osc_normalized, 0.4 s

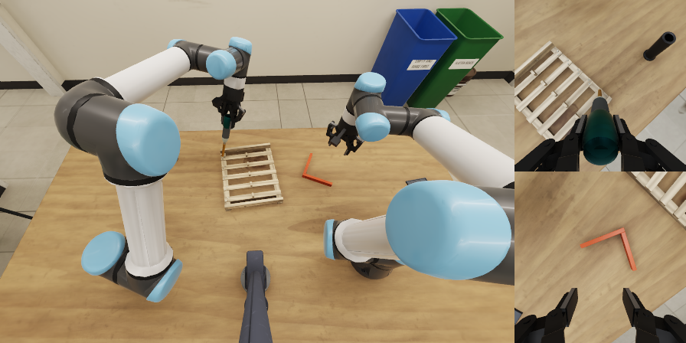R 437 -340 180, 0 0 -100, 71 70 0, 63. L 565 94 203, -27 24 -93, 65 76 1, 37. Camera -91 -2 850, 53 -2 -85, -3 -100 0

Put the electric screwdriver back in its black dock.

[0.001, 0.000, 0.000, 0.000, 0.000, 0.000, -0.47, -0.135, 0.341, 0.374, -0.168, -0.216, 0.013, 0.36]
